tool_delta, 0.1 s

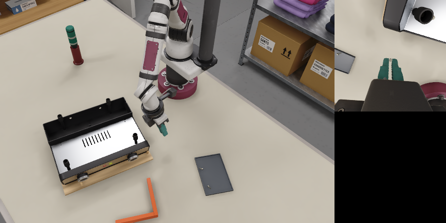R -3 886 666, 20 97 14, -60 1 80, 6. Camera 970, 1 76 65, 100 -1 0

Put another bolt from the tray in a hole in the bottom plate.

R510518494506507527494
